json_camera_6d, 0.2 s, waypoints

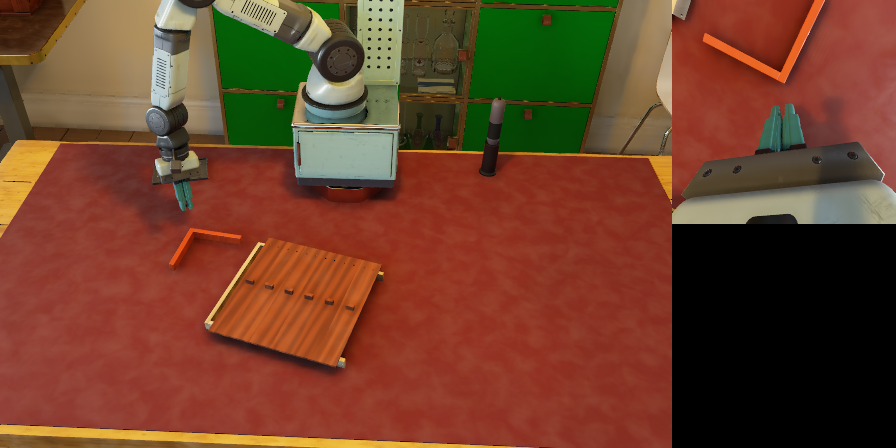R -367 -50 1722, 10 88 46, -91 26 -31, 6. Camera 1129, -1 -77 -64
{"arm": {"position": [-0.367, -0.050, 1.722], "rotation": [0.398, 0.386, -0.832, -0.912, 0.262, -0.314], "gripper": 0.006}}

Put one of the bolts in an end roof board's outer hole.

{"arm": {"position": [-0.335, -0.031, 1.696], "rotation": [0.527, 0.145, -0.837, -0.812, 0.378, -0.445], "gripper": 0.000}}
